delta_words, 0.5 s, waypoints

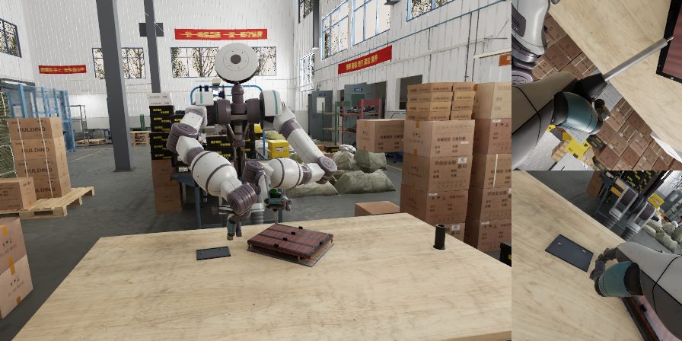R -97 532 1202, -1 100 -1, -13 1 99, 0, tips 44 95 117, 40 136 149, 8 50 80. L 137 363 1215, 92 10 -39, 39 -42 82, 0, tips 48 -77 128, 30 -51 81, 8 -50 80. Base. Camera 630, -1 19 98, 100 3 0

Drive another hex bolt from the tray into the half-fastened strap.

R up 1 away 9 tipaway 0t500500500i500500500m500500500 L right 127 down 11 away 28 tipnear 11 ccw 12 tipleft 9t499497498i500493491m500496496 B500500500
